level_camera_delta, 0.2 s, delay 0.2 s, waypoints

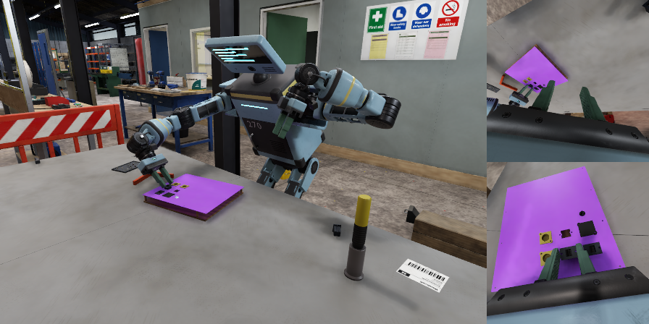R -313 467 1110, 61 71 -35, -49 -1 -87, 32. L 122 229 986, -41 91 -9, 23 0 -97, 49. Base. Camera 523, 0 32 95, 100 0 0

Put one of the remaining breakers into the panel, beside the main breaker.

R500502500500500500468 L500500500499501500500 B500500500
